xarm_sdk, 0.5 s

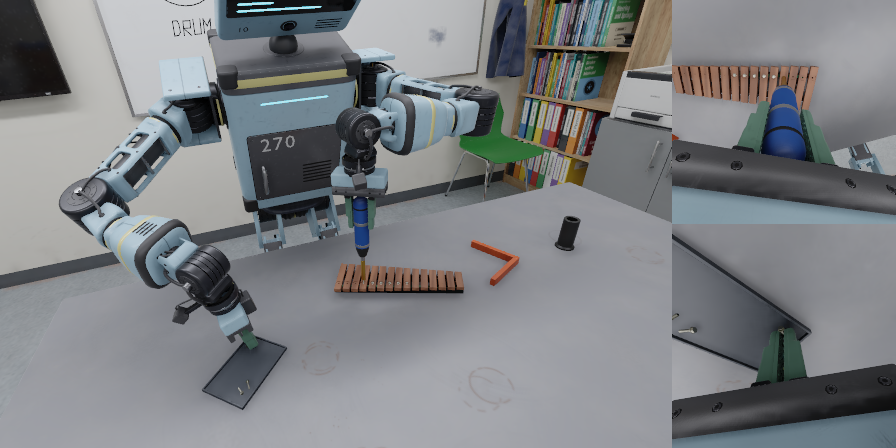R 484 -223 18, -3 23 -97, -99 -15 0, 3. L 416 62 201, 0 0 -100, -57 -82 0, 34. Base. Camera 1058 -186 585, -84 25 -49, 32 95 -7
right.set_servo_cartesian([484.2, -223.4, 17.6, 180.0, 13.3, -81.5])
right.set_gripper_position(24)
left.set_servo_cartesian([415.5, 61.9, 200.8, 180.0, 0.3, -34.6])
left.set_gripper_position(260)
base.move(0.0, 0.0, 0.0)

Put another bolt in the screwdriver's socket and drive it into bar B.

right.set_servo_cartesian([484.0, -221.9, 14.9, 180.1, 0.1, -81.5])
right.set_gripper_position(51)
left.set_servo_cartesian([415.5, 62.1, 202.4, 179.9, 0.3, -34.7])
left.set_gripper_position(153)
base.move(-0.1, 0.0, 0.0)
